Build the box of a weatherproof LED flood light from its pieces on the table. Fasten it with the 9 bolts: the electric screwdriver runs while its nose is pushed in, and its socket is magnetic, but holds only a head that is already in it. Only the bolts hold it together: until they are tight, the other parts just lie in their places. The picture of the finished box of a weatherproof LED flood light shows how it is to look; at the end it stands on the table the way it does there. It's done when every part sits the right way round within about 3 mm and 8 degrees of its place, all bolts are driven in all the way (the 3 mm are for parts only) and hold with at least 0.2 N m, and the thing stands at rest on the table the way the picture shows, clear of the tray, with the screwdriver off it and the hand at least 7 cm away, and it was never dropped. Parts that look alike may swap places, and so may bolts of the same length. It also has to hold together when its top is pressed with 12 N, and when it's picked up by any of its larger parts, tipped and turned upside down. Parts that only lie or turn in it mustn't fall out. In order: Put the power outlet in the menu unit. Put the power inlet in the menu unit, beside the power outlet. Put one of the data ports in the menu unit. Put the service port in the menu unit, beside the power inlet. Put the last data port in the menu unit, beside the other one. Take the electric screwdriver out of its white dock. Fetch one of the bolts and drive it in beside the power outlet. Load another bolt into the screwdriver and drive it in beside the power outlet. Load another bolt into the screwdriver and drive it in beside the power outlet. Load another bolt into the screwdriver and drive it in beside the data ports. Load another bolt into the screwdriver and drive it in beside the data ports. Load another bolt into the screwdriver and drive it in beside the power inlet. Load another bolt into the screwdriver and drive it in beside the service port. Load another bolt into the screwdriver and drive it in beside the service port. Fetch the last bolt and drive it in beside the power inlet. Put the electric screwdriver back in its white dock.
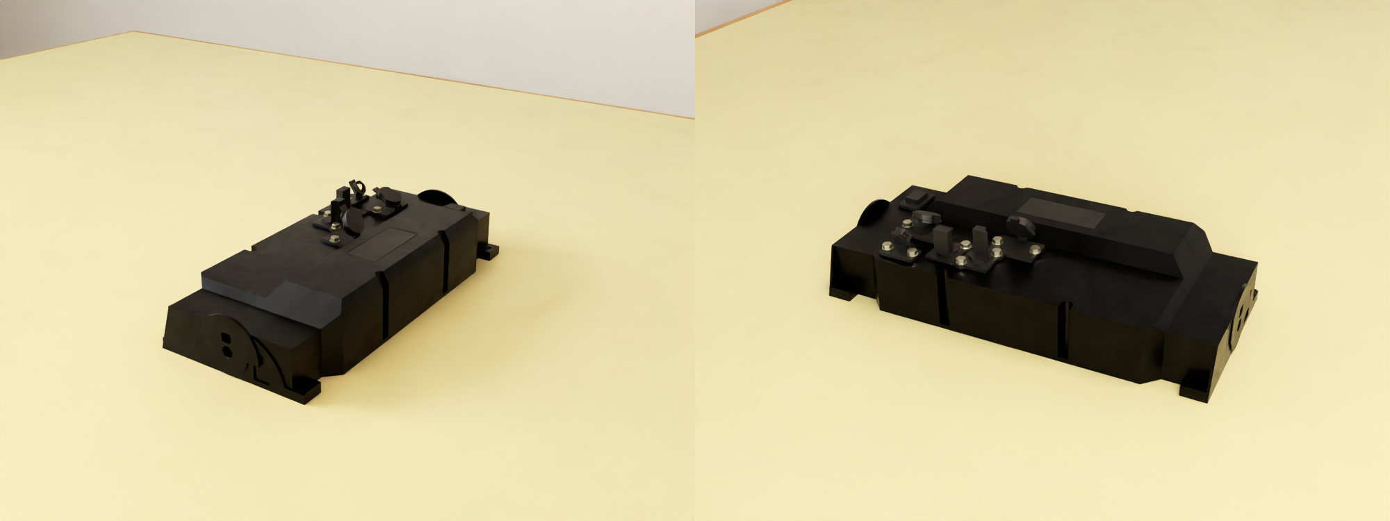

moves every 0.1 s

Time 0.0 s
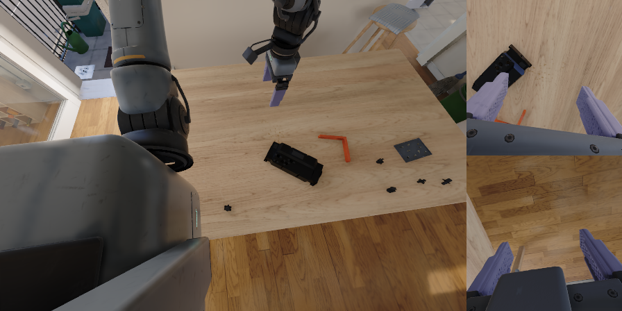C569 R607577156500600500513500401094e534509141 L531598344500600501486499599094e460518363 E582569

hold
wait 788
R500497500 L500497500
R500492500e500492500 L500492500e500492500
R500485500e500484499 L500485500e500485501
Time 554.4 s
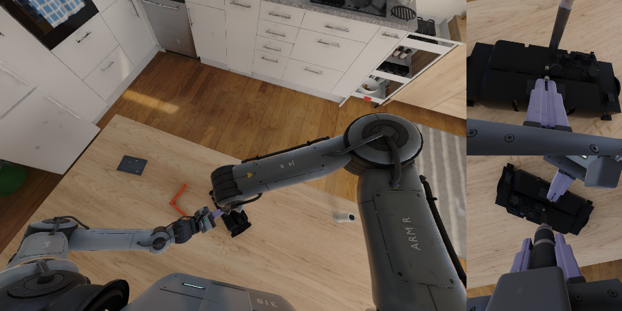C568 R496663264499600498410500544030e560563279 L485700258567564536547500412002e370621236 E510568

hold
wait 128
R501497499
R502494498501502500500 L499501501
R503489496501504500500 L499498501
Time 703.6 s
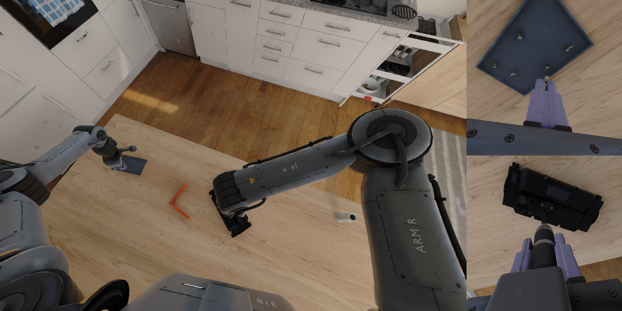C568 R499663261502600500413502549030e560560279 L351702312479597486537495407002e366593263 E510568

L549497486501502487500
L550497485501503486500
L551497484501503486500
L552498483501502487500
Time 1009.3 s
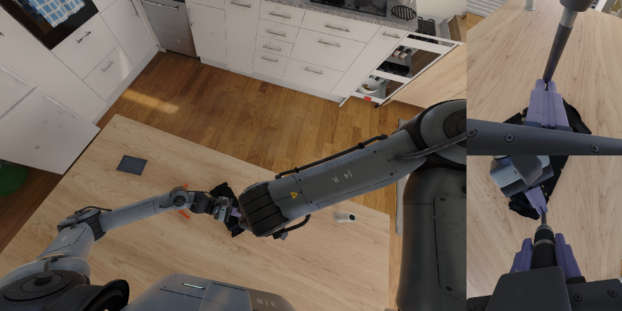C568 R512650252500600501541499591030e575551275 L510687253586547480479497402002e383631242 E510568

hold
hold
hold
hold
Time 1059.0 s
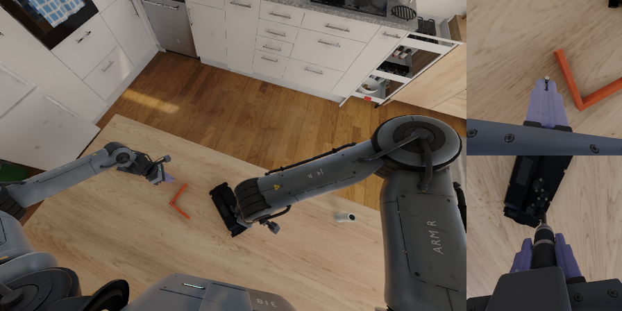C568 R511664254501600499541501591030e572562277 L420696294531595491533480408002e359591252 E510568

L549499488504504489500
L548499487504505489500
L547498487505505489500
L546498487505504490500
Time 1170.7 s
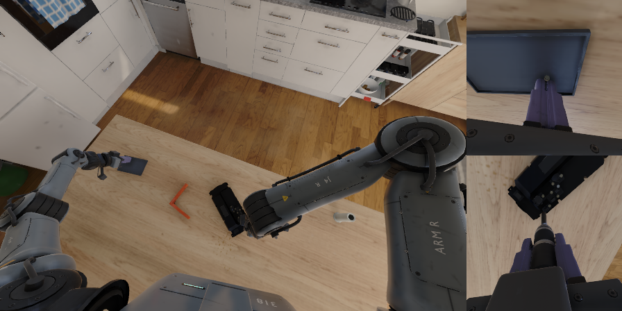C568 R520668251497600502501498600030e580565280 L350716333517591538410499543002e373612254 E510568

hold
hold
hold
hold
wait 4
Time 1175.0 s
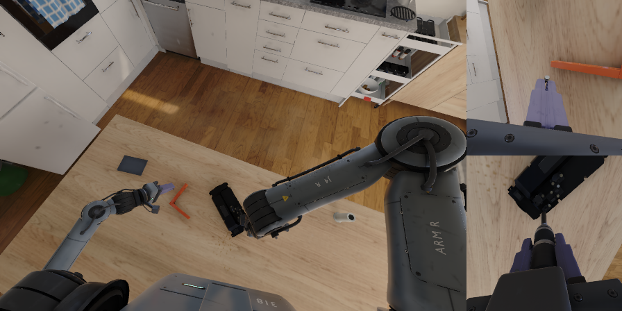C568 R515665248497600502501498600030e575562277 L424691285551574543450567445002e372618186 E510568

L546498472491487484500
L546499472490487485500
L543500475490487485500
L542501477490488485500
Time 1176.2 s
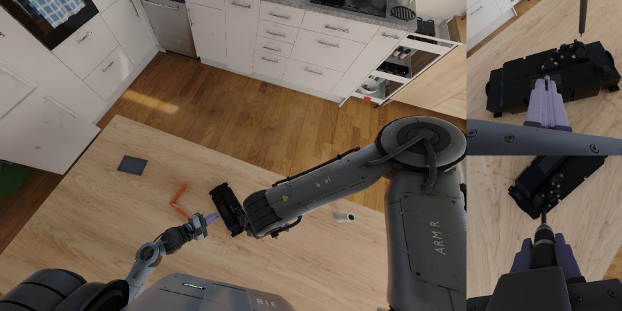C568 R515665248497600502501498600030e575562277 L482694252572554543528534410002e411624158 E510568

L544506474487491486500
L544508475487492486500
L541509477487493486500
L536512482489494488500
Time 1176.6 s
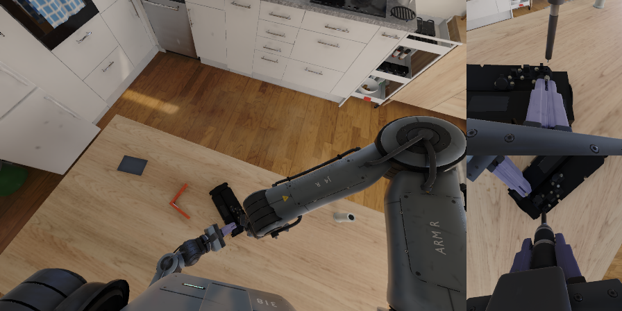C568 R515665248497600502501498600030e575562277 L500698241578547542543509410002e425623153 E510568

L531514487492496491500
L522514495495497495500
L514512500497499498500
L507509501
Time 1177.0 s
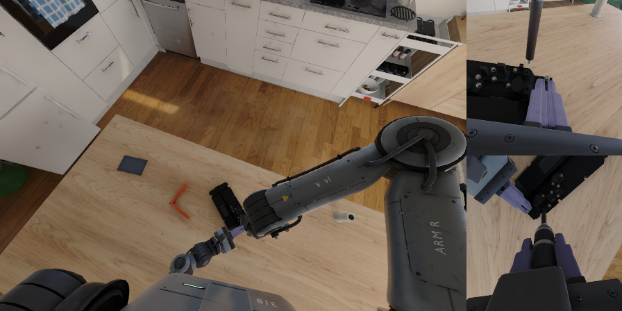C568 R515665248497600502501498600030e575562277 L509703239580544542547500412002e431626156 E510568

L502506501500500500500
hold
L499502500
hold
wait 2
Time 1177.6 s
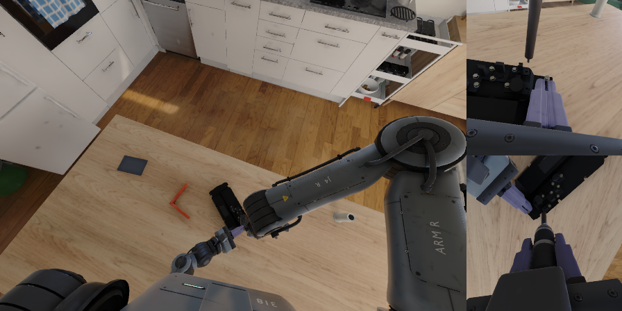C568 R515665248497600502501498600030e575562277 L509704239580543542547500412002e432627156 E510568

hold
hold
hold
hold
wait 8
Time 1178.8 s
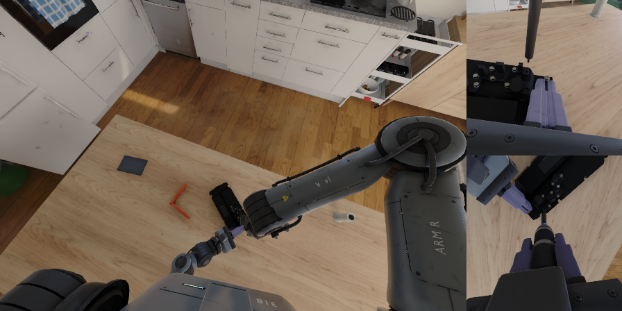C568 R515665248497600502501498600030e575562277 L509704239580543542547500412002e432627156 E510568

hold
hold
hold
hold
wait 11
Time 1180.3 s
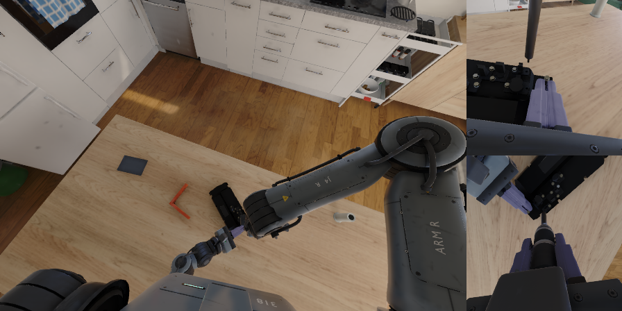C568 R515665248497600502501498600030e575562277 L509704239580543542547500412002e432627156 E510568

hold
hold
hold
hold
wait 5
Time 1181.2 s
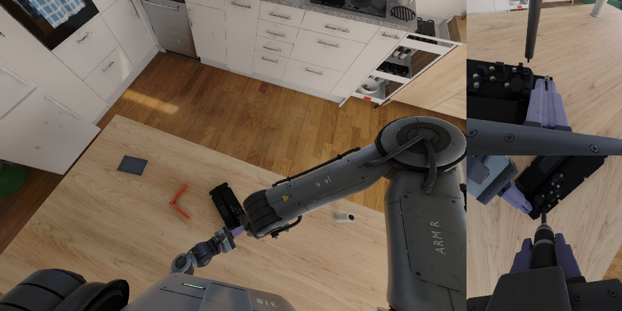C568 R515665248497600502501498600030e575562277 L509704239580543542547500412002e432627156 E510568

hold
hold
hold
hold
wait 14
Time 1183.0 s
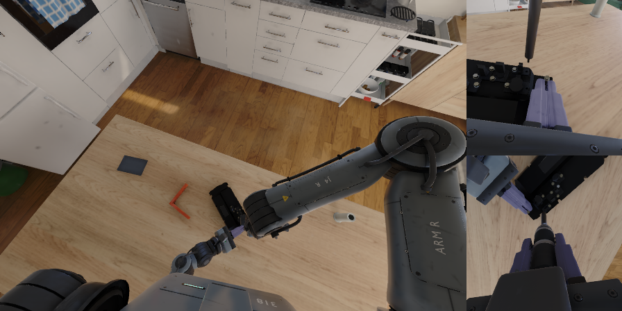C568 R515665248497600502501498600030e575562277 L509704239580543542547500412002e432627156 E510568

hold
hold
hold
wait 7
R500502500
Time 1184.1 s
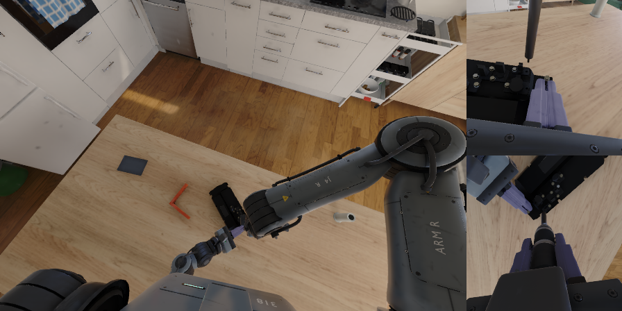C568 R515665248497600502501498600030e575562277 L509704239580543542547500412002e432627156 E510568

R501508501
R501511501500500501500e505514499
R501509500 Le498500501
hold
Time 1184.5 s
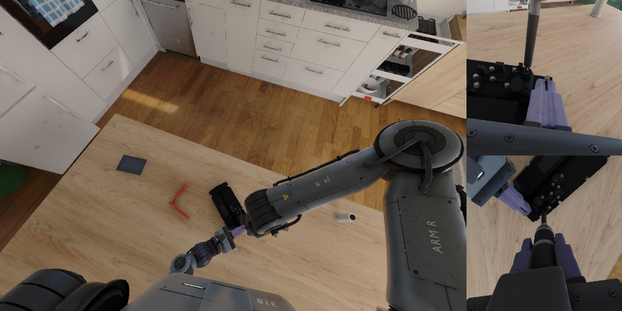C568 R515667248496600502501498600030e576564276 L509702239580543542547500412002e431625156 E510568

hold
hold
hold
hold
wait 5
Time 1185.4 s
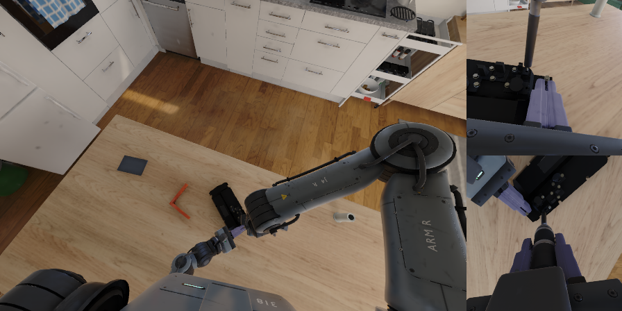C568 R520673251496600502501498600030e581569280 L515707242580543542547500412002e437630160 E510568

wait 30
Re500505500
R499499499501500499500e499507500
Le500500500
hold
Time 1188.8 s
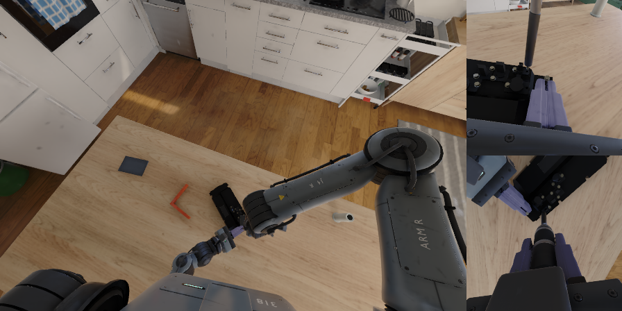C568 R520675251497600503501497600030e581573280 L515709242580543542547500412002e437631160 E510568

hold
hold
hold
R500500500
hold
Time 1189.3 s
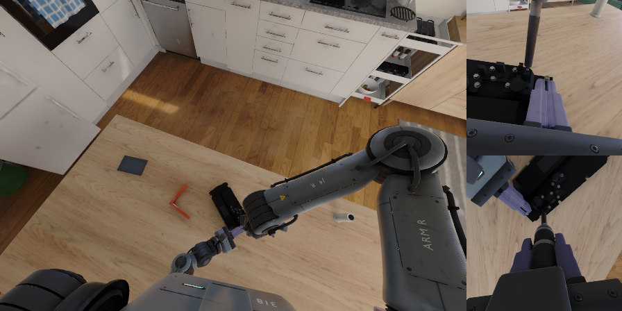C568 R520673251497600503501497600030e581572280 L515707242580543542547500412002e437630160 E510568

hold
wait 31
R500501500
R500503500e502508499
R500503500
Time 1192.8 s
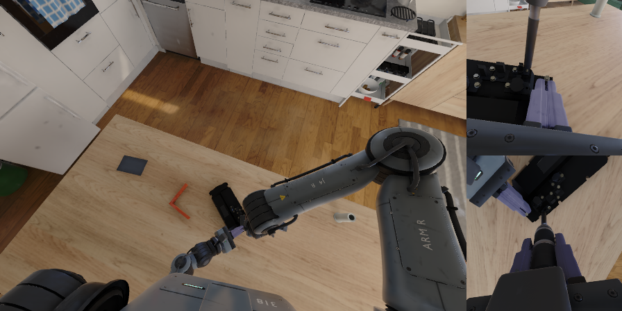C568 R515670248497600503501497600030e576570276 L509703239580543542547500412002e431626156 E510568

hold
hold
R500500500
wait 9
R500500500
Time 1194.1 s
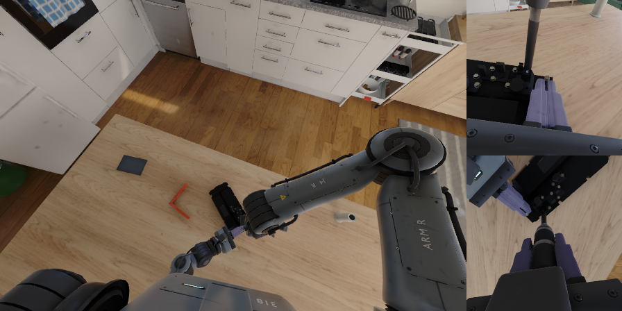C568 R515670248497600503501497600030e576570276 L509703239580543542547500412002e431626156 E510568

R500501500e502507499
R500502500 Le501500500
hold
hold
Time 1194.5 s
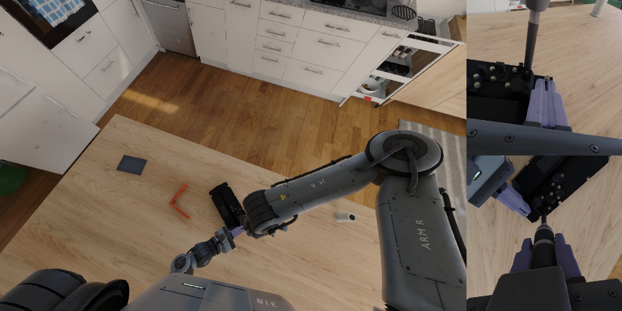C568 R515670248497600503501497600030e577571276 L509703239580543542547500412002e431626156 E510568

hold
hold
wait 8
R500500500
R500502500
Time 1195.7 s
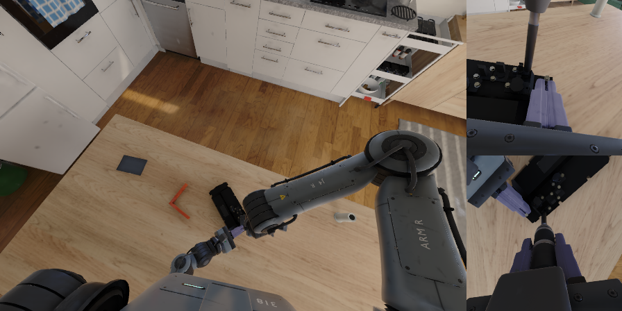C568 R515671248497600503501497600030e577572276 L509703239580543542547500412002e431626156 E510568

R500503500
R500503500
R500504500
hold
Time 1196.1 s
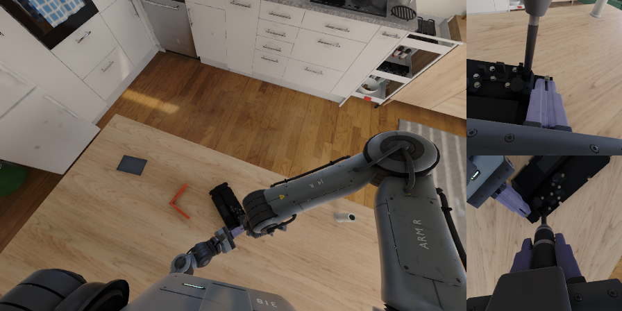C568 R515671248497600503501497600030e577572276 L509703239580543542547500412002e431626156 E510568

R500503500
hold
R500503500
R500504500
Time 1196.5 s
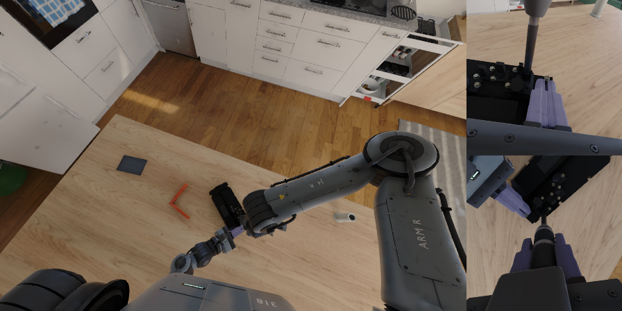C568 R515672248497600503501497600030e577572276 L509703239580543542547500412002e431626156 E510568

hold
hold
hold
hold
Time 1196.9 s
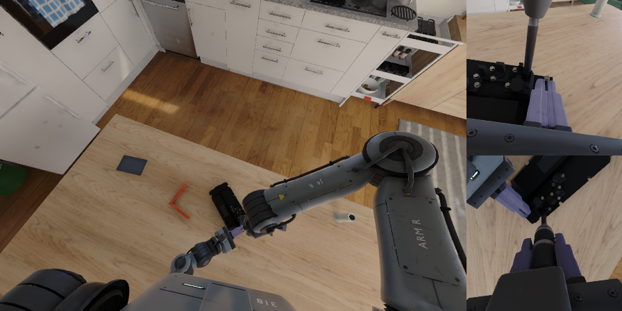C568 R515672248497600503501497600030e577573276 L509703239580543542547500412002e431626156 E510568

hold
Re512529493
hold
R501504499
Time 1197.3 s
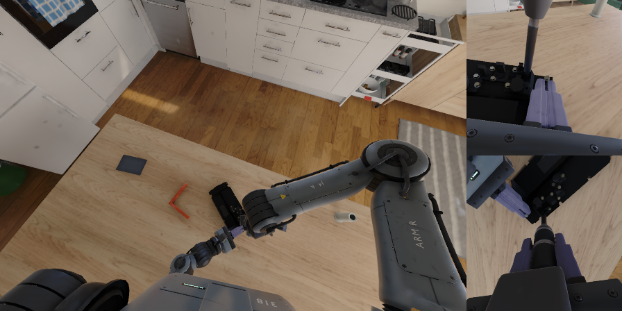C568 R515671248497600503501497600030e579579274 L509702239580543542547500412002e431626156 E510568

R501503500
hold
hold
R500503500
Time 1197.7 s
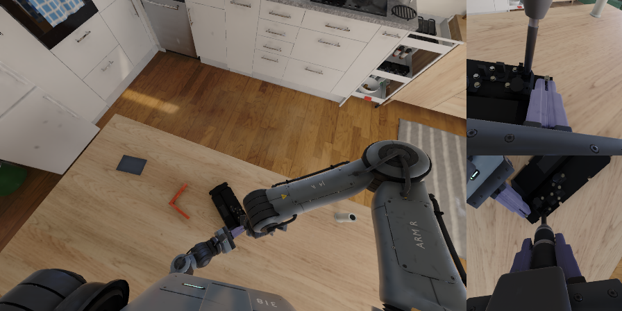C568 R515671248497600503501497600030e580579274 L509702239580543542547500412002e431626156 E510568

R500504500
hold
hold
hold
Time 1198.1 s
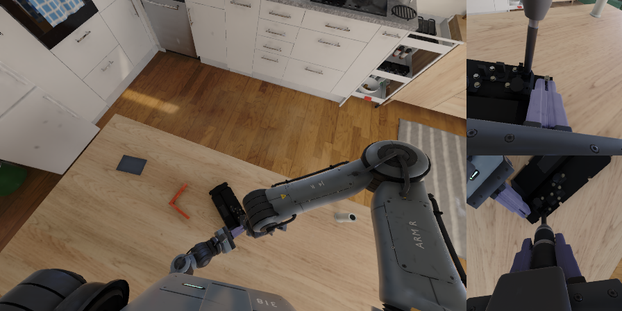C568 R515671248497600503501497600030e580579274 L509702239580543542547500412002e431626156 E510568

R500504500
hold
hold
hold
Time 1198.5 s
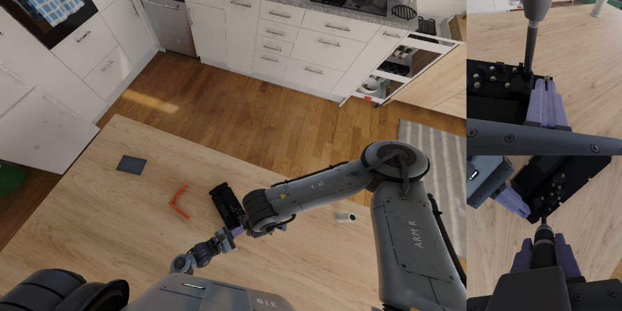C568 R515672248497600503501497600030e580579274 L509702239580543542547500412002e431626156 E510568

hold
R501504500
hold
hold
